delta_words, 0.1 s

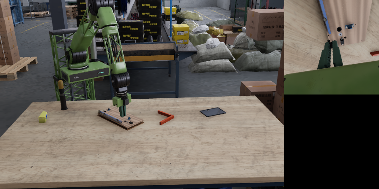R -143 773 1603, 0 100 0, 72 0 70, 9. Base. Camera 845, -1 37 93, 100 3 0

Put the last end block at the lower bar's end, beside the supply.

R right 1 tipaway 0 close 2 B499501492
